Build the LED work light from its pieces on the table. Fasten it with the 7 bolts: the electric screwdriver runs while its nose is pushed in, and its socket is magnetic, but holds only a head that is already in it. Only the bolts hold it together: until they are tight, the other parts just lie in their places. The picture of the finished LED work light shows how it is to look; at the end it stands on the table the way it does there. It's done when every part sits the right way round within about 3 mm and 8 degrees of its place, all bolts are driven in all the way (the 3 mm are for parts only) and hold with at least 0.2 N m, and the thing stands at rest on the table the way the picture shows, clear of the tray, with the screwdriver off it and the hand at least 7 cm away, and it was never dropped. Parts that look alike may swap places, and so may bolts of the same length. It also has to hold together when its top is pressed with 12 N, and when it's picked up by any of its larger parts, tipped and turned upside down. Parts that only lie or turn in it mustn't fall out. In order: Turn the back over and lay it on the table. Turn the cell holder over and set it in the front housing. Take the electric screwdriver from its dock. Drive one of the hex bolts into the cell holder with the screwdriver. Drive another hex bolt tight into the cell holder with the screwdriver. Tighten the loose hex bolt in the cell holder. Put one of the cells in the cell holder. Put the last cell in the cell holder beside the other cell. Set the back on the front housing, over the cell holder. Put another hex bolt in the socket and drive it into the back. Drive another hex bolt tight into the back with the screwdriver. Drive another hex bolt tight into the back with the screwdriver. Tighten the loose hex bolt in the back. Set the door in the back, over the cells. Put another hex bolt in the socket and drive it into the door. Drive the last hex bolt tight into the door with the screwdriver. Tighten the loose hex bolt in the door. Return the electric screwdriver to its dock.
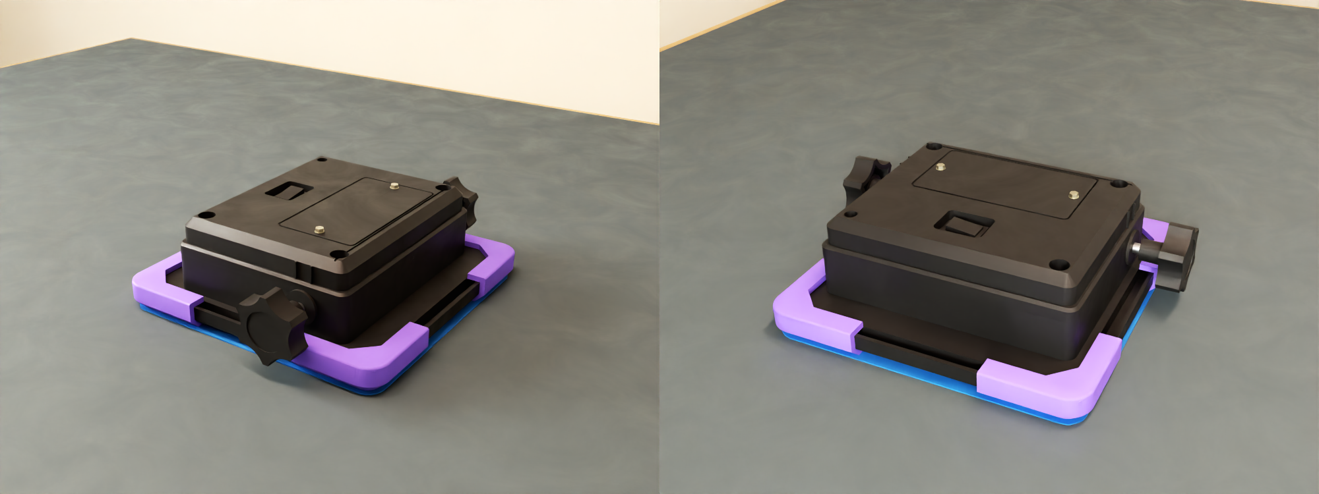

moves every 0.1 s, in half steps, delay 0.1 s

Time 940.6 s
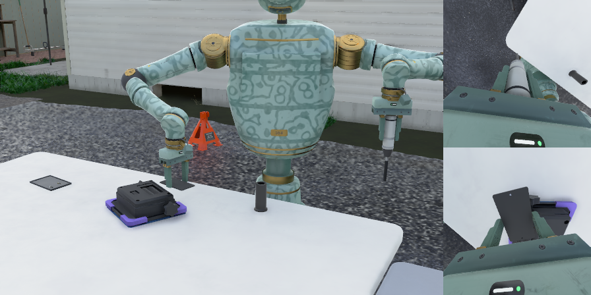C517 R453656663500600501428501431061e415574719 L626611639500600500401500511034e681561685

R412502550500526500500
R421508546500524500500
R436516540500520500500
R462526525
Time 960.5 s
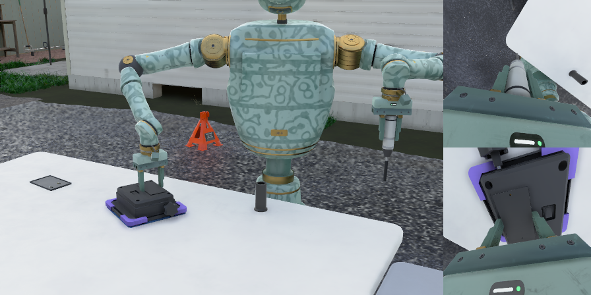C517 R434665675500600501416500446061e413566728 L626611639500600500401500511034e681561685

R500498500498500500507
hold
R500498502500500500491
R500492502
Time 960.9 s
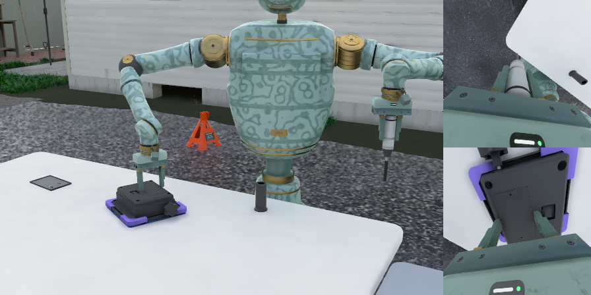C517 R434665675500600501416500446060e413566728 L626611639500600500401500511034e681561685

R500490500500500498476
hold
R500498500500500500500
hold
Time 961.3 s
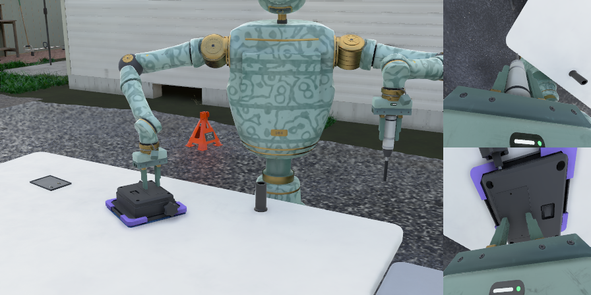C517 R434664675500600501416501446036e413565729 L626611639500600500401500511034e681561685

hold
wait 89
R500494502
R500482502
R502468502
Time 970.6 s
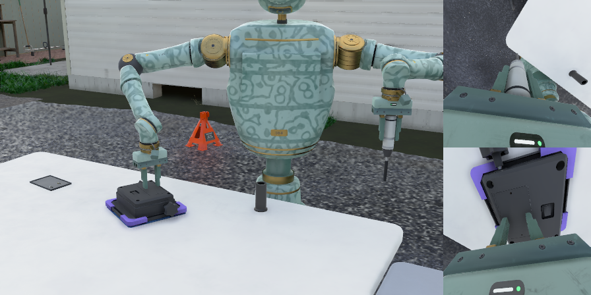C517 R434662675500600501416501446036e412564729 L626611639500600500401500511034e681561685

R502458500
R502456500
R500464500
R500476498
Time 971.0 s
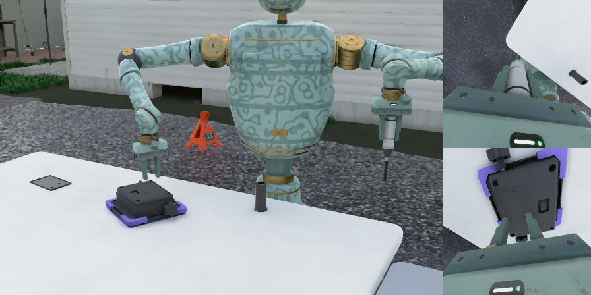C517 R434654675500600501416500446036e412559731 L626611639500600500401500511034e681561685

R500488500
hold
hold
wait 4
B499498500
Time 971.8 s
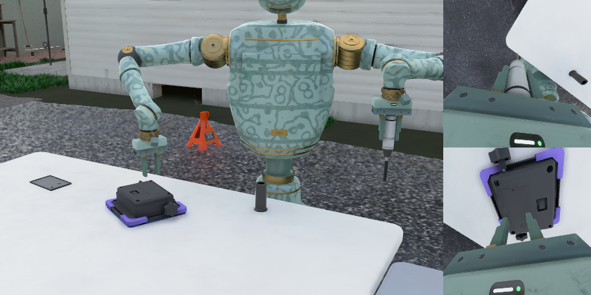C517 R434652675500600501416501446036e412558732 L626611639500600500401500511034e681561685

B498495499
B496491498
B494487497
B493483496
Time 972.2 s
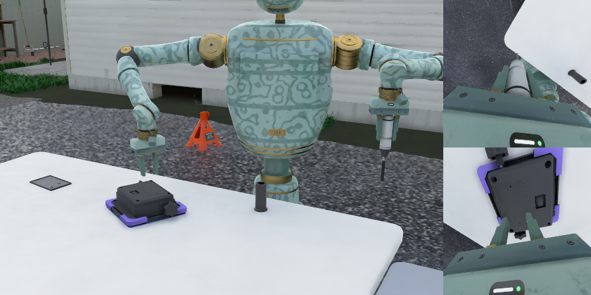C517 R431652678500600501416501446036e408558734 L622611640500600500401500511034e678561687

B491479495
B490476494
B488473493
B487469493
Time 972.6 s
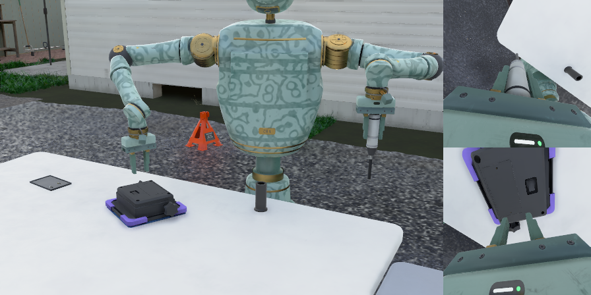C517 R420652685500600501415501448036e399558742 L611611644500600500401500513034e668561690

B485466492
B484464491
B483462491
B483459491
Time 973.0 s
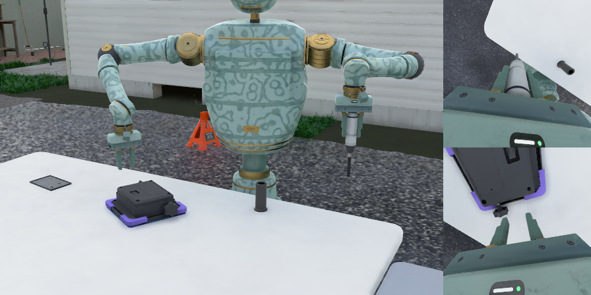C517 R405652697500600501414501450036e385558754 L595611651500600500401500516034e652561695

B482457490
B480456489
B480455489
B480454489
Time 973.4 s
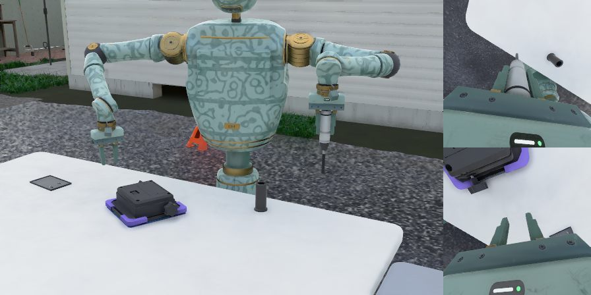C517 R386652711500600501412501452036e368558769 L575611660500600500402500519034e634561702

B480453489
B479453489
B479453489
B479453489
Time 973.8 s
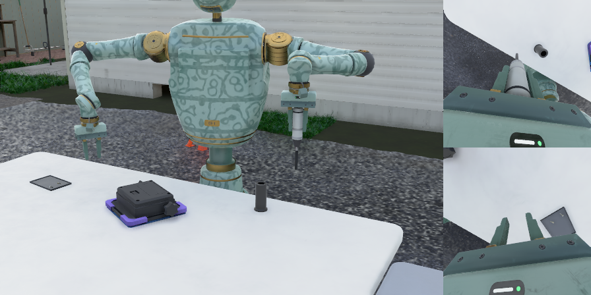C517 R367652728500600501411501455036e351558786 L554611671500600500402500522034e614561711

B480454490
R500500500 B481455490
B481456490
B482458490
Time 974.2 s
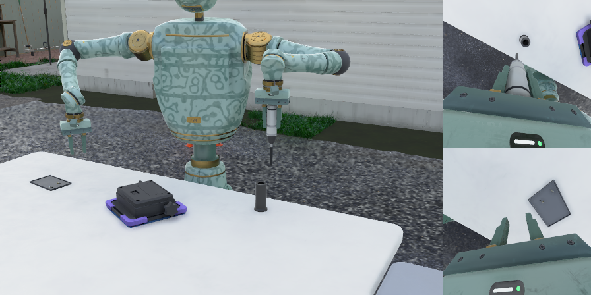C517 R349652744500600501409501458036e335558803 L534611681500600500403500525034e595561719

B483460490
B484463491
B484465492
B486468493
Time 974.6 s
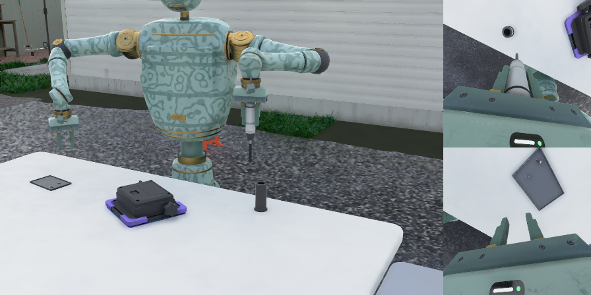C517 R334652758500600501408501460036e322558818 L517611690500600500404500527034e580561727

B487471493
B489474494
B490477495
B492481496
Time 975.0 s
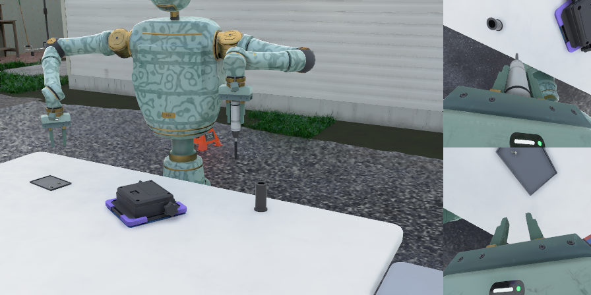C517 R324652768500600501407501462036e312558828 L506611697500600500404500529034e569561733

B494485496
B495489497
B497493498
hold
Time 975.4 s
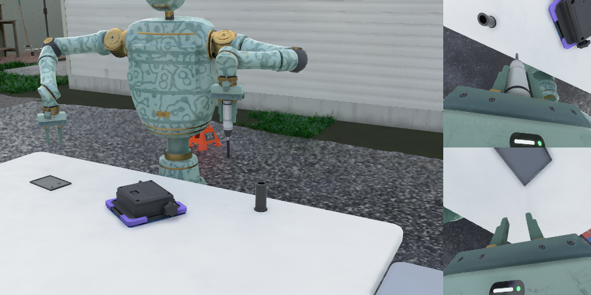C517 R319652773500600501407501463036e309558833 L501611701500600500405500530034e564561735

hold
hold
hold
hold
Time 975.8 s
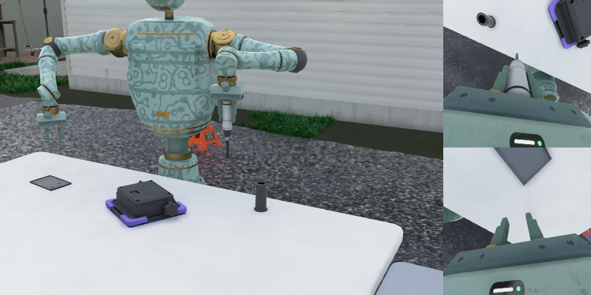C517 R320652773500600501407501463036e308558833 L501611700500600500405500530034e564561735

hold
hold
hold
hold
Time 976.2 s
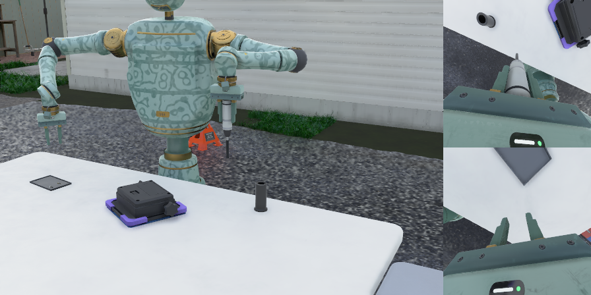C517 R320652773500600501407501463036e308559833 L501611700500600500405500530034e564561735

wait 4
R501502496500496500503
R504506486500486500500
R510514471500474500489
R515524452498458500500
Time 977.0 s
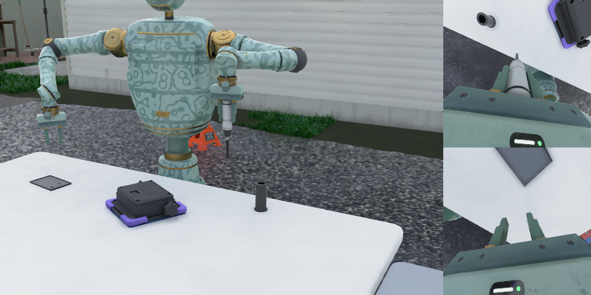C517 R320653771500600501410501457039e308562830 L501611700500600500405500530034e564561735

R521532436498446500485
R526536429498438500500
R528538427498434500494
R527538425498432500500
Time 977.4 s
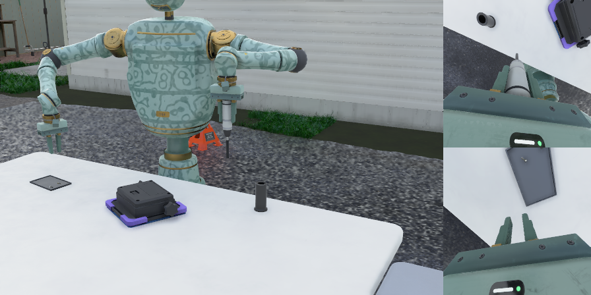C517 R325660757501600500434501425016e310576819 L501611700500600500405500530034e564561735

R527538425498434500494
R529538425498436500500
R525538433498442500500
R519542448498454500500
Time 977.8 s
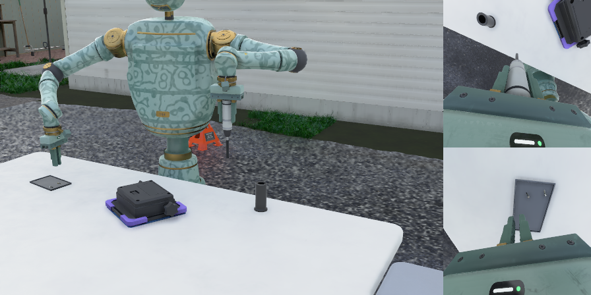C517 R331669741502600500476501403011e316588805 L501611700500600500405500530034e564561735

R511542467498468500500
R506536485498484502500
R502526498498496502503
R500514502
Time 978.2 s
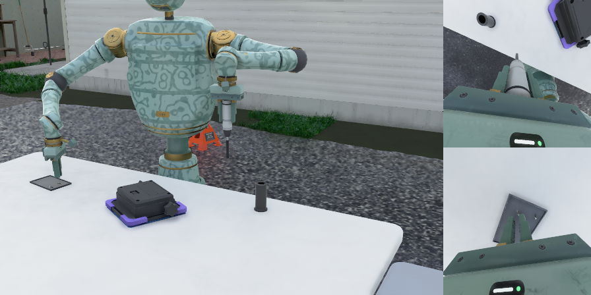C517 R333677735502600500496500400011e320593800 L501611700500600500405500530034e564561735

R500504502500500500495
hold
hold
hold
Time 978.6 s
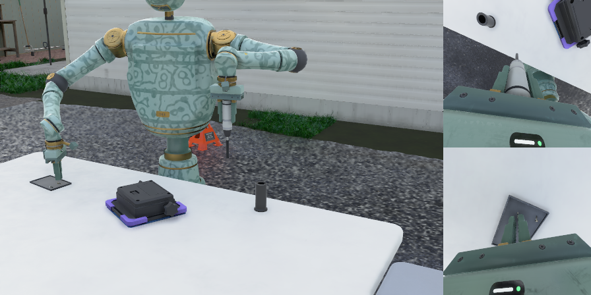C517 R333678735502600500496500400007e320593800 L501611700500600500405500530034e564561735

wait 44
R506506497
R515514494
R515518496
R508514497
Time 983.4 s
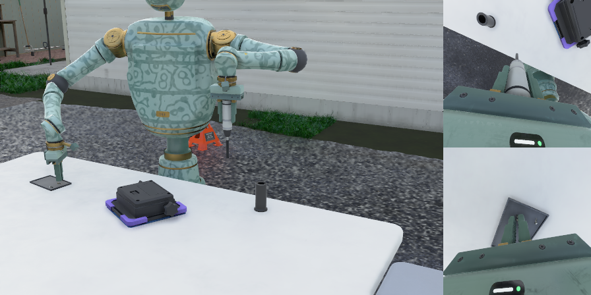C517 R335680735502600500496500400007e321595799 L501611700500600500405500530034e564561735

R504512501
R502510502
R500506502
R500502500
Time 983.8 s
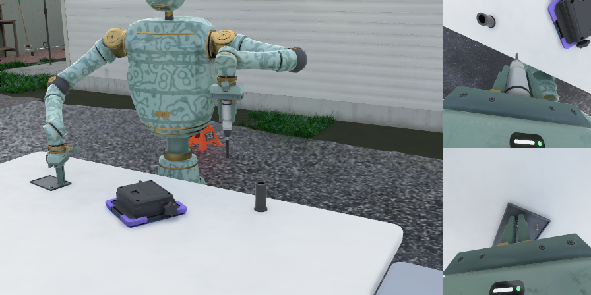C517 R336683735502600500496500400007e322596798 L501611700500600500405500530034e564561735

hold
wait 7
R500500502500500500493
hold
hold
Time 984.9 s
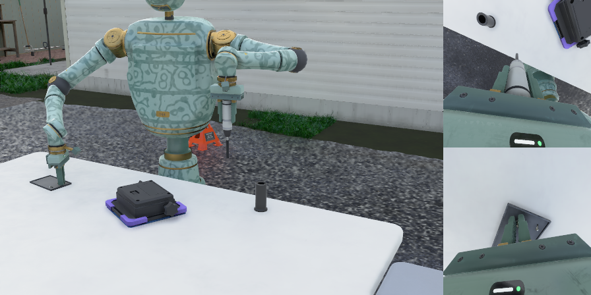C517 R336683735502600500496500400002e322596798 L501611700500600500405500530034e564561735

R500498500
hold
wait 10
R502486502
R502468502
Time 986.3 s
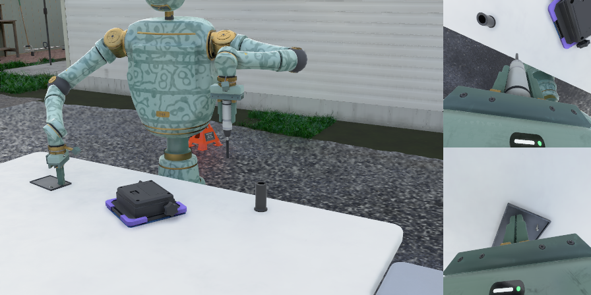C517 R336683734502600500496500400002e322596799 L501611700500600500405500530034e564561735

R500448502
R500436502500502500500
R508432499500510500500
R521434495500522500500
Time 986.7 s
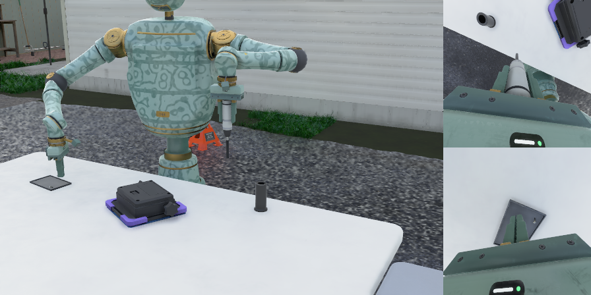C517 R336671735502600499495500400002e318590801 L501611700500600500405500530034e564561735

R546452492502544500500
R570474490502568498500
R585488488502580500500
R587488486502584500500
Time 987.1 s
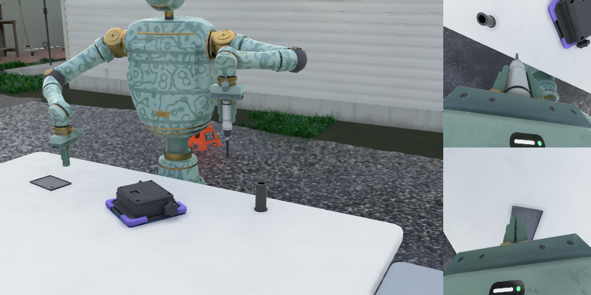C517 R347663733502600500458500409002e319590797 L501611700500600500405500530034e564561735

R587488486500584500500
R585490486500584500500
R585490488502584500500
R586490490502586498500
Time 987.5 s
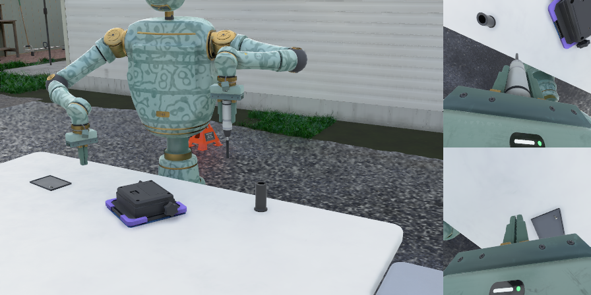C517 R365661730500600500414500449002e325594788 L501611700500600500405500530034e564561735

R590492492507584495500 L487496504500498500500
R594494493516580488500 L470496510500496500500
R594494493525576477500 L445494515500494500500
R590494494531570466500 L427494518500492500500
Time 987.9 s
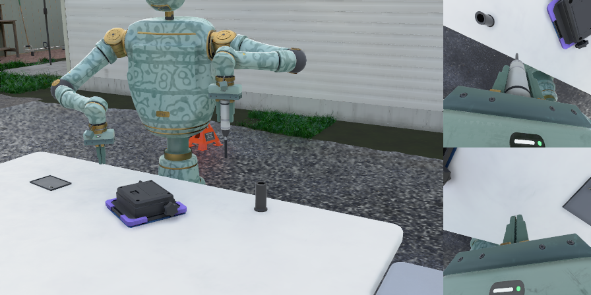C517 R384659728507600506400507507002e334598777 L497611702500600500404500528034e561563731

R587494496536564457500 L414494522500490500500
R585494496539558453500 L407494528498490502500
R584492491539556451500 L405496529498490502500
R582492489539556449500 L405496527500490502500
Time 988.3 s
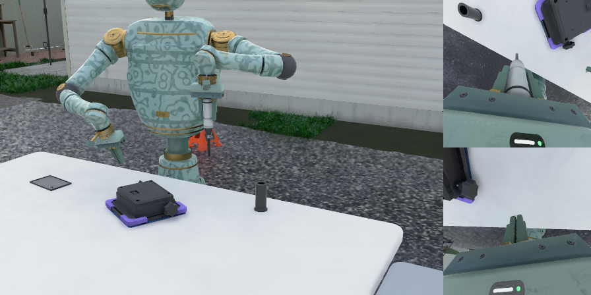C517 R403658727542588522419525554002e341602774 L478610706500600499402500521034e547566718

R579492487537558449500 L406496525500488502500
R579492485537558449500 L403496527500488502500e406504451
R579492485539558449500 L401496529500488502500
R575492482539556449500 L403498527500490500500
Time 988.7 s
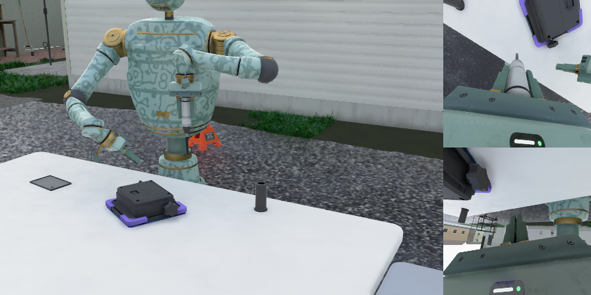C517 R420656724578559518459527587002e348610778 L458610712500600499401500513034e527567707

R569494481537556451500 L408496526500490502500e403494472
R563496481535554454500 L418494523500490502500
R549496485527544463500 L445502517
R534496489520532474500 L473514508500496502500
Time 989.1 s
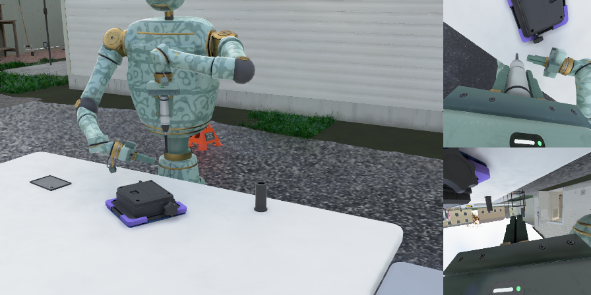C517 R434655720596527497501508600002e357619787 L440610717501600499400501506034e509565703

R519496493510518487500 L492514503500498502500
hold
R500500500500502500500
hold
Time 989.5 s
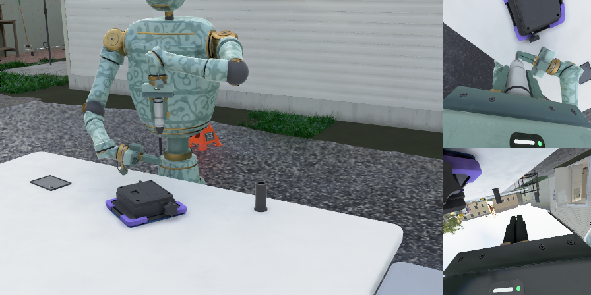C517 R438654718597519487513501599002e359621789 L438613717500600498400500505034e508567703

hold
hold
hold
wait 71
L500502502
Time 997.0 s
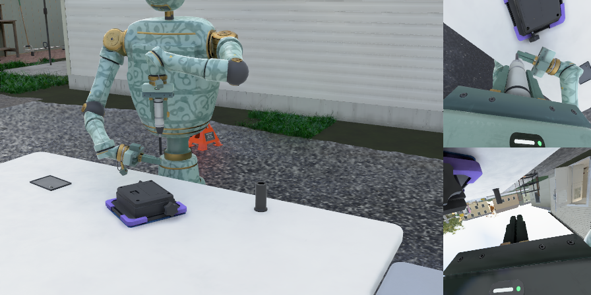C517 R438654718597519487513500599002e359621789 L438613717500600498400500505034e508567703

L498506502
L497510504
R500498502 L497510504e495516503
L500508502
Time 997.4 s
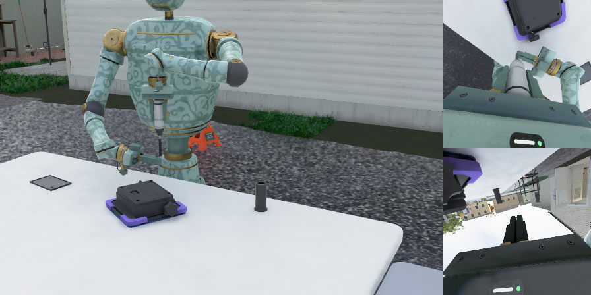C517 R438654718597519487513500599002e359621789 L438615717500600498400500505034e508569703

L500506502
L500504500
L502506500500502500500
L502504500500518500500
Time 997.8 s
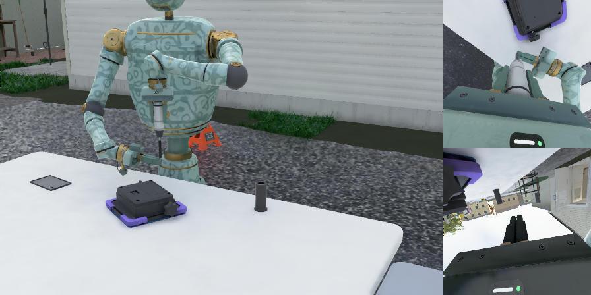C517 R438655718597520487513500599002e359621789 L438616717500600499400500505034e508571704

L502504502498540500500
L502502502498552500500
L502502502500556498500e499524506
L502502500500556498500
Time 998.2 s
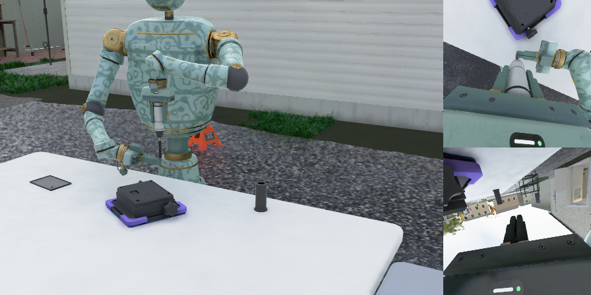C517 R438655718597520487513501599001e359621789 L438616717499600499407500537034e508574704

L500502500500556500500
L502502502500556500500
L502504502498556500500
L502504502498556498500e497524508
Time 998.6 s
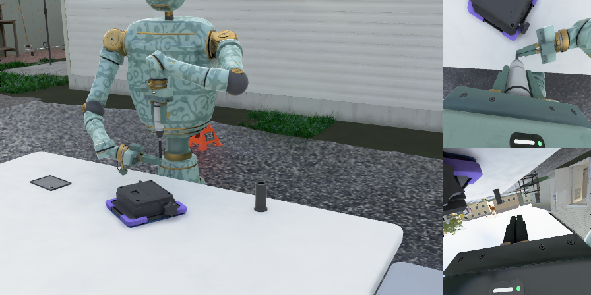C517 R438655718597520487513500599001e359621789 L438616717498600499429499571034e508577706

L502502502500554498500
R500496500 L500502502500556498500
L500502502500558500500
L502502502500556500500e497524510
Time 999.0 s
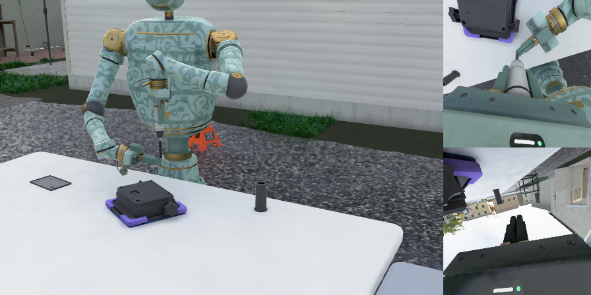C517 R438655718597520487513500599002e359621789 L438616717498600499463500593034e507581707

L502504502500550500500
L502504502500520500500
L500504502500488500500
L500502502500480498500
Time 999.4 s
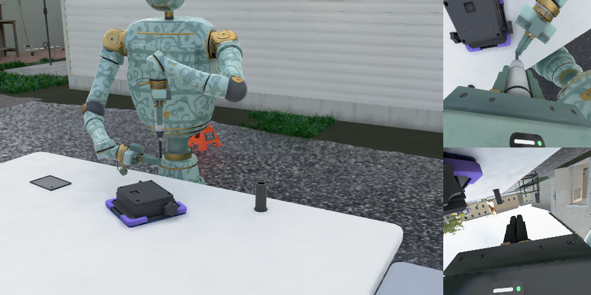C517 R438655718597520487513501599001e359621789 L438617717498600500477500597034e507583708

hold
L502502502500498500500
hold
hold
